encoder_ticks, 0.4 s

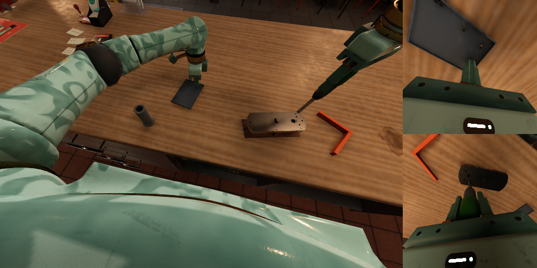R joints 135 49 -117 106 140 -99 42, 499 -254 226, 0 1 -100, -63 78 0, 35. L joints 84 19 -80 62 105 -103 -5, 618 139 22, 0 0 -100, 99 17 0, 0. Torso joints 234. Base. Camera 170 13 485, 40 9 -91, 23 -97 0
3581,2605,717,3254,3638,917,2529,35,3007,2259,1140,2758,3244,871,1988,0,234,0,0,2048

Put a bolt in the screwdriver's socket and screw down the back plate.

3582,2604,717,3254,3640,916,2530,25,3003,2279,1138,2786,3246,870,1998,0,234,0,0,2048
